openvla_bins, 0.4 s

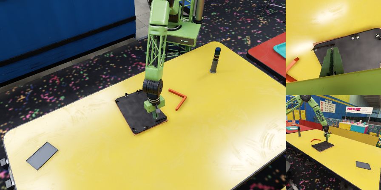R 77 137 1461, 10 77 63, -89 35 -29, 5. Base. Camera 1971, -3 -68 -73

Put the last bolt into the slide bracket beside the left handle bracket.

128 133 133 128 128 128 0 128 128 128
